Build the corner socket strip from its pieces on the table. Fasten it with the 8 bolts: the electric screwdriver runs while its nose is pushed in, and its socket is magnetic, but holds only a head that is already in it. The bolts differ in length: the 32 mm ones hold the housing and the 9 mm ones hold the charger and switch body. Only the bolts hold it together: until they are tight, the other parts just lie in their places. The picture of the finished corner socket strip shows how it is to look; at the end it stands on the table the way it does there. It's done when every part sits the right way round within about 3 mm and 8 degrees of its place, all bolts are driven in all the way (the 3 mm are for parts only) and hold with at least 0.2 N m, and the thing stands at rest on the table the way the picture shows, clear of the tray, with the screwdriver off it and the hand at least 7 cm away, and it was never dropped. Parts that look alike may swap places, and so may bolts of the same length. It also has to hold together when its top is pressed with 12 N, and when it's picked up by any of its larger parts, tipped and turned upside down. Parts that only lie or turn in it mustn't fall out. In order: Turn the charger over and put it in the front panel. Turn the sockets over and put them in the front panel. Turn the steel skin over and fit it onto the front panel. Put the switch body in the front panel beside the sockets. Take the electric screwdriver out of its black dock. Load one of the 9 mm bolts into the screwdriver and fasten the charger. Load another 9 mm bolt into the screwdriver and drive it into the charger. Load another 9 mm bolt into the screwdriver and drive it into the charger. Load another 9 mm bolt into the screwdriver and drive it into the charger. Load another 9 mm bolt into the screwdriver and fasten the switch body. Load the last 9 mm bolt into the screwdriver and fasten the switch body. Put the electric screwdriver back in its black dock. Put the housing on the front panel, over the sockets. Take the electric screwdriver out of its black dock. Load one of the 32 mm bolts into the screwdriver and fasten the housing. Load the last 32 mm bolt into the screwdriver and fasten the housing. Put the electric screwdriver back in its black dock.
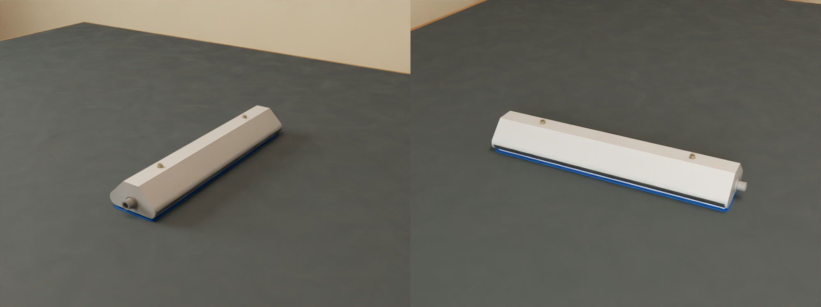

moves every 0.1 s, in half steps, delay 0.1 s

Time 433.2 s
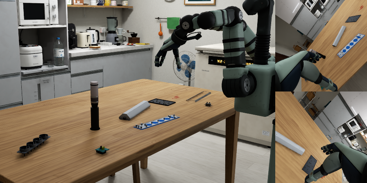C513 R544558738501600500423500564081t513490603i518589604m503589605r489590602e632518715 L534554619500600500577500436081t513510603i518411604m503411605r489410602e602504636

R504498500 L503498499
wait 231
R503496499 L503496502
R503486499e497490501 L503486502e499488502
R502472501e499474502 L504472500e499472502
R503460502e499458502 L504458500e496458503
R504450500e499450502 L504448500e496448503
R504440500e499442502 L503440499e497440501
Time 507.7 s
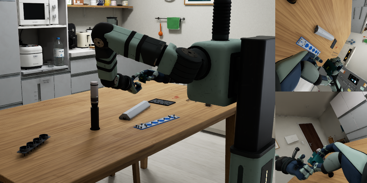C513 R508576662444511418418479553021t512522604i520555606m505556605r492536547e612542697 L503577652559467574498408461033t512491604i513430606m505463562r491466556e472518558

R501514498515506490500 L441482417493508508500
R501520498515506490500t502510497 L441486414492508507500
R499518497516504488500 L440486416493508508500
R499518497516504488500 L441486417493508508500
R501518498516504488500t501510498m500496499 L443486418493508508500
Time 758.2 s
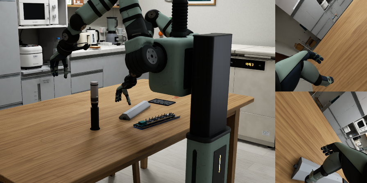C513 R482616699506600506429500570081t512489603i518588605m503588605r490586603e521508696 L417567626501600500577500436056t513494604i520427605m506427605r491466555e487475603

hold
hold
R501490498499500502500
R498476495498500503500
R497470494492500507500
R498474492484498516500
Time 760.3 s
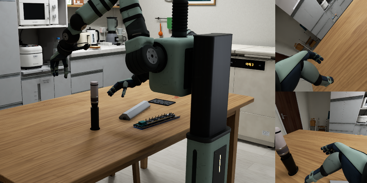C513 R473602685448562441425501566081t512489603i518588605m503590605r490590602e560530730 L417567627501600500577500436056t513494604i520427605m506427605r491466555e487475603

R489496482471498527500
R489496482472498526500
R488496480472498526500
R488496480472498526500
R488498480470500525500
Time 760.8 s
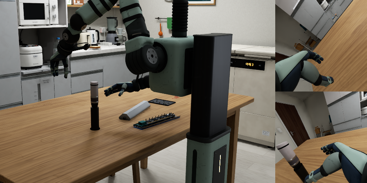C513 R469600681438531428424500565081t512489603i518588605m503590605r490590602e561547731 L417567627500600500577500436056t513494604i520427605m506427605r491466555e487475603

R487498479473500524500
R487500479474498522500
R486498476481498517500
R482496471491500509500
R483496472e483518490
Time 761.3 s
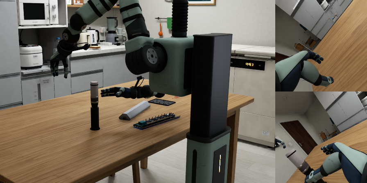C513 R465599676436501423423500564081t512489603i518588605m503590605r490590602e556562727 L417567627501600500577500436056t513494604i520427605m506427605r491466555e487475603

hold
hold
hold
hold
hold
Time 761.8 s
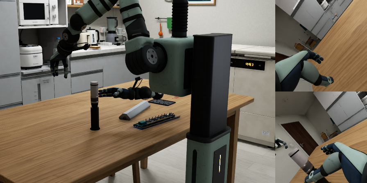C513 R463599672436500423423500564081t512489603i518588605m503590605r490590602e554564726 L417567627500600500577500436056t513494604i520427605m506427605r491466555e488476603

hold
hold
R501498498
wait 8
R495500493
R484500480
R473500466
R466500458
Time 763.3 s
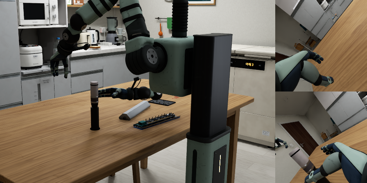C513 R461599670436500423423500564081t512489603i518588605m503590605r490590602e552565725 L417567627500600500577500436056t513494604i520427605m506427605r491466555e488476603

R465498455
R465498455
R465498455498500499500
R465500455
R467502456
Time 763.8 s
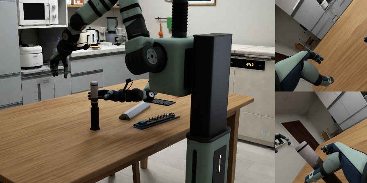C513 R451599658436499423423501564081t512489603i518588605m503590605r490590602e541568719 L417567627501600500577500436056t513494604i520427605m506427605r491466555e488476603

R469500457
R470500463
R478498469
R487498479
hold
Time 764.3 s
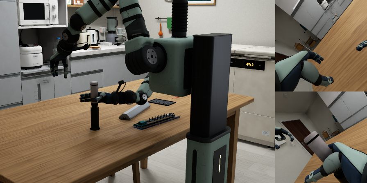C513 R443599648436499423423501564081t512489603i518588605m503590605r490590602e532571712 L417567626501600500577500436056t513494604i520427605m506427605r491466555e488476603

hold
hold
hold
Rt500506501i500499500m500499500r500498500
Rt500509501i500495500m500495500r500495500
Rt500509501i500495500r500494500
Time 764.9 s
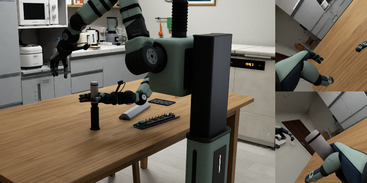C513 R443599648436500423423501564081t513492604i518586605m503589605r490588602e531571711 L417567626501600500577500436056t513494604i520427605m506427605r491466555e488476603

Rt500507500m500495500r500494500
Rt500506500i500502499m500495500r500494500
Rt500506500i500503498m500495500r500494500
Rt500506500i500503498m500495500r500494500
Rt500507500i500503498m500495500r500494500
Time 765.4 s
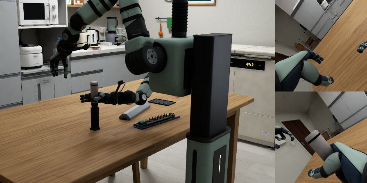C513 R443599648436500423423501564065t513503604i517579607m503581605r490580602e531571711 L417567626501600500577500436056t513494604i520427605m506427605r491466555e488476603

Rt500506500i500508498m500495500r500494500
Rt500505500m500495500r500494500
Rt500505500m500495500r500495500
Rt500504500m500495500r500495500
Rt500503500m500495500r500495500
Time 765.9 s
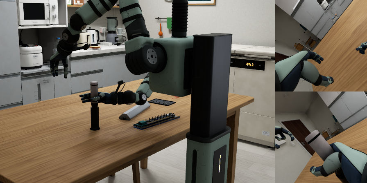C513 R443599648436500423423501564057t513511604i517586605m503574605r490571602e531571711 L417567626501600500577500436056t513494604i520427605m506427605r491466555e488476603

Rt500503500m500495500r500495500
Rt500503500m500495500r500495500
Rm500495500r499495500
Rt500503500m500495500r499496500
Rm500495500r500496500
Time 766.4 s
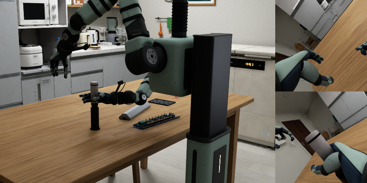C513 R443599648436500423423501564049t513515604i517587605m503566605r490563602e531571711 L417567626501600500577500436056t513494604i520427605m506427605r491466555e488476603

Rt500503500m500495500r500495500
Rm500495500
Rt500503500m500495500r500496500
Rm500495500r500496500
Rt500503500m500495500r500496500
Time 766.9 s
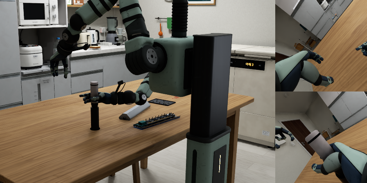C513 R443599648436500423423501564042t513519604i517587605m503559605r489557602e531571711 L417567626501600500577500436056t513494604i520427605m506427605r491466555e488476603

Rt500503500m500495500r500496500
Rt500503500m500495500r500496500
Rt500503500m500495500r500496500
Rt500503500m500495500r500495500
Rt500503500m500495500r500495500
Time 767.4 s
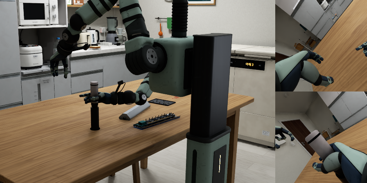C513 R443599648436500423423501564034t513523604i517587605m503551605r489551602e531571711 L417567626501600500577500436056t513494604i520427605m506427605r491466555e488476603

Rt500503500m500495500r500495500
Rt500503500m500495500r500495500
Rt500503500m500495500r500496500
Rt500503500
Rt500504500r500501500
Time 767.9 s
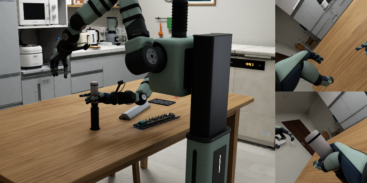C513 R443599648436500423423501564025t513527604i517587605m503543605r489543602e531571711 L417567626501600500577500436056t513494604i520427605m506427605r491466555e488476603

Rt501511496i500493502m500497498r500517500
Rt503525487i500483503m501493495
Rt505535477i499473503m501489493
Rt504527482i499478501
Rt501513492i500485499m500491495r501496499
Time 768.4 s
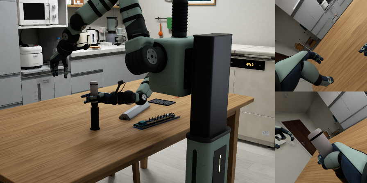C513 R443599648436500423423501564000t516547596i517571608m504537602r489559602e531571711 L417567626501600500577500436056t513494604i520427605m506427605r491466555e488476603

Rt500509496i500492499r501493498
Ri500497500
Rt500512493i500501500m500495497r500501500
Rm500496498r499505501
R502496501i500498500
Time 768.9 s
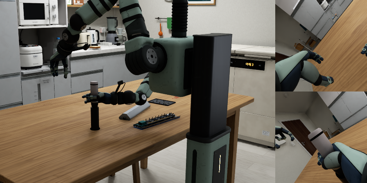C513 R443599648436499423423501564000t515547596i517563608m504534600r490555601e531571711 L417567626501600500577500436056t513494604i520427605m506427605r491466555e488476603

R502480501t501512493r500499500
R502460501r501495499
R502440501t500511494i500496500
R502430501r500500501e504458521
R503426499r499505501
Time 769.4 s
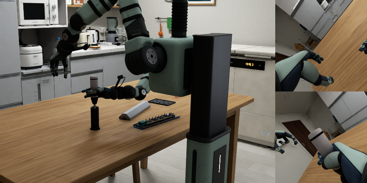C513 R443591648436499423423501564000t515547596i517563608m504534600r490554601e531567713 L417567627501600500577500436056t513494604i520427605m506427605r491466555e488476602

R504428497
R504430497
R504428497r500497499
R503430499t500511494m500496498r501495499
R502432501i501497500r501495499
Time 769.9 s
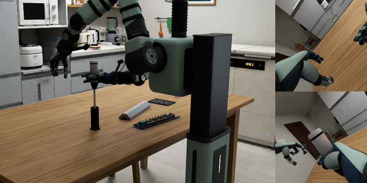C513 R443572648436499423423501564000t515547596i517563608m504534600r489557601e532555718 L417567627501600500577500436056t513494604i520427605m506427605r491466555e488475603

R502442501t500510495r500500501
R503456499r499505501
R503476499t500519493i500488495m501491497r500496499
Rt501522492i500487494
R502496501503500499500t501523490i500491495r500495499
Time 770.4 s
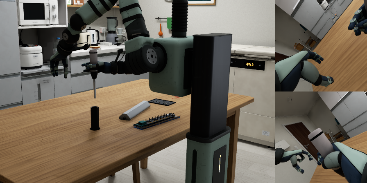C513 R443561648436499423423501564000t514546598i518560608m504534601r489556602e533544720 L417567626501600500577500436056t513494604i520427605m506427605r491466555e488475603

Rt502527484i500498498m501492496r500497500
Rt503529482i500499500r500498500
Rm502489494r500497500
hold
Rt502526484r500498500
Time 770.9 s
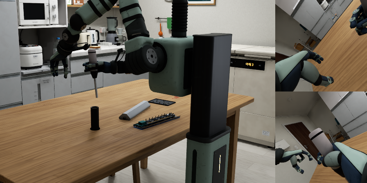C513 R443561648436500423423501564000t514546600i517557604m503538604r490549600e533544720 L417567626501600500577500436056t513494604i520427605m506427605r491466555e488475603

Ri500496499r500498500
Rm502488493r500498500
Rr500498500
Rr500498499
Rr500498499
Ri500497500m502488494
Rr500499500
Rm502487493
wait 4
Rm502486492r500499500
hold
hold
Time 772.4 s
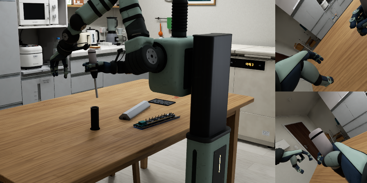C513 R443561648436500423423501564000t514546600i517558604m503538604r490544600e533544720 L417567627501600500577500436056t513494604i520427605m506427605r491466555e488475603

Rr500499500
hold
Ri500497500r501498500
Rm502486491
Rr500499500
Rr500501500
hold
Rm502487493
Rr500497499
hold
hold
Rm502486492r500501500
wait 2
Rt502526483m502486491r500498499
Ri501497500
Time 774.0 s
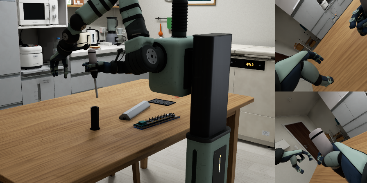C513 R443561648436500423423501564000t514546600i517559604m504537603r490544600e533544720 L417567627501600500577500436056t513494604i520427605m506427605r491466555e488475603

hold
Rt502525484
Ri500496500
hold
hold
hold
hold
hold
hold
Rr500498499
hold
hold
Rr501500500
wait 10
Rm502486492
hold
hold
Rm502486491
hold
hold
hold
hold
hold
hold
hold
Ri500496500r500499499
Rt502526484
hold
hold
Rt503527483r500501501
hold
hold
Rt503527482r500499500
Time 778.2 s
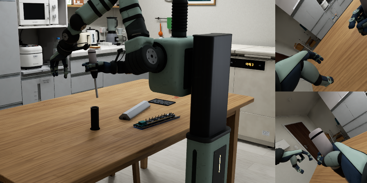C513 R443561648436500423423501564000t515547600i517560605m504536602r491542599e533544720 L417567627501600500577500436056t513494604i520427605m506427605r491466555e488475603

hold
hold
Rt502526484r500498499
hold
hold
Rt502527482i501495499r499500500
hold
hold
Rt502526483i500497500r501499500
hold
hold
hold
hold
hold
Rr500499499
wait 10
R504496497t503526483
R504484497502502501500 L506500497501500498500
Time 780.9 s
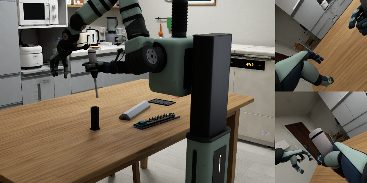C513 R443561648436500423423501564000t514547600i518560605m504536602r491541598e533544720 L417567627501600500577500436056t513494604i520427605m506427605r491466555e488475603

R504468497503504502500 L511504497504502497500
R505450496504506505500t502526483e500480500 L516530493511506492500
R504440493508508507500 L519560490518510485500e420516467
R503462490509510509500 L518584489521514480500
R506498490509510509500 L514592492522516478500
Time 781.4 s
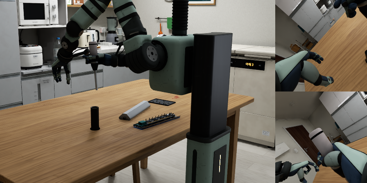C513 R443552648433499426426497567000t515547600i518560605m504536602r491541598e533540720 L420573626507599507574500433056t513494604i520427605m506427605r491466555e479475598

R507524492507510508500r500501500 L514584496522514480500
R506546494506510506500 L518578496520512481500
R504546497504508505500 L517560498515508485500
R504534500503504504500 L513542498510506490500
R506516501 L510522499506504494500
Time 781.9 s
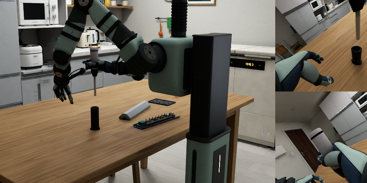C513 R443559647427499432433488573000t515547600i518560605m504536602r491542598e528550715 L423595625526594523566500425056t513494604i520427605m506427605r491466555e454490587

hold
R505498498
hold
hold
hold
hold
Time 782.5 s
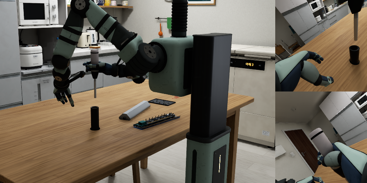C513 R443561647426498432433487573000t515547600i518560605m504536602r491542598e527553714 L424598625529592525564500423056t513494604i520427605m506427605r491466555e450494586

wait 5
R502502501
R501514503500500500500m502486491
R500528504t502527482
R500530504500500500500
R500524504
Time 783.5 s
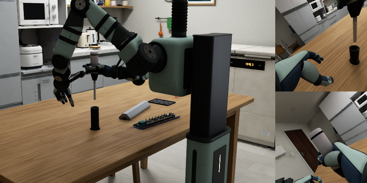C513 R443564647426498432433488573000t515547600i518560605m504535601r491542598e527555714 L424598625529592525564500423056t513494604i520427605m506427605r491466555e450494586

R503512502
R503502502500500500500
hold
hold
hold
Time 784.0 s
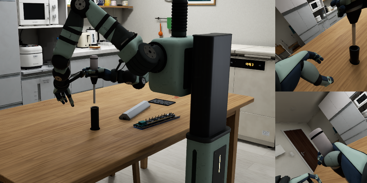C513 R442568648426497432433488573000t514547600i518560605m504535601r491542598e527557713 L424598625529592525564500423056t513494604i520427605m506427605r491466555e450494586

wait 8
R505500498
R505504498
R504508497
R503510499
R503508499
R503508499
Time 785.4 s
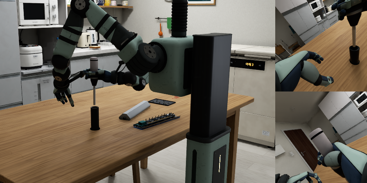C513 R442570648426497432433488573000t514547600i518560605m504535601r491542598e527559713 L424598625529592525564500423056t513494604i520427605m506427605r491466555e450494586

R504508500t503527482
R504508500m502487492
R505508498
R504508497
R504508497
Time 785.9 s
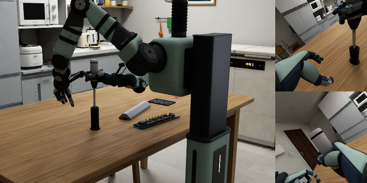C513 R442573648426497432433488573000t515547600i518560605m504535601r491542598e527561712 L424598625529592525564500423056t513494604i520427605m506427605r491466555e450494586

R503508499
R503508499
R504508500
R504506500
hold
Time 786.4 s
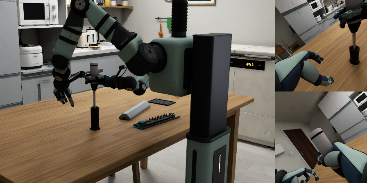C513 R442576648426497432433488573000t515547600i518560605m504535601r491542598e527563711 L424598625529592525564500423056t513494604i520427605m506427605r491466555e450494586

hold
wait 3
R503512499t502528481
R503532499
R504546500503500499500
R506552501
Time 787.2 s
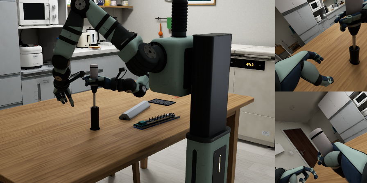C513 R442579648426497432433488573000t514547599i518560605m504535601r491542598e527565710 L424598625529592525564500423056t513494604i520427605m506427605r491466555e450494586

R506554501
R506554501
R504546500t503528481
R503538502
R504522500
